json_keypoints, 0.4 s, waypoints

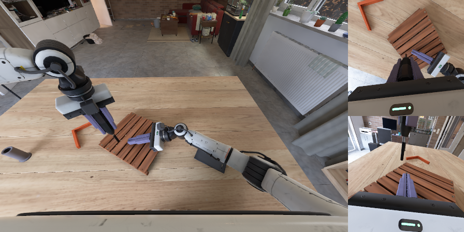R 420 211 59, -2 95 -31, 100 2 0, 2. L 399 252 208, -1 0 -100, 57 -82 0, 29. Base. Head 0 50. Camera 147 1 578, 64 0 -77, 0 -100 0
{"right": {"points": [422.4, 96.8, 97.2, 408.9, 210.5, 59.4, 430.6, 211.0, 59.4]}, "left": {"points": [399.4, 251.5, 327.5, 412.7, 231.3, 207.4, 384.7, 271.9, 207.6]}, "base": [0.0, 0.0, 0.000], "head": [-0.001, 0.873]}

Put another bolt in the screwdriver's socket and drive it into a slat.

{"right": {"points": [422.7, 87.7, 96.2, 409.7, 206.5, 81.5, 429.9, 207.0, 81.4]}, "left": {"points": [415.3, 217.5, 333.5, 420.4, 209.4, 213.5, 409.0, 225.8, 213.6]}, "base": [-0.3, -0.1, 0.000]}
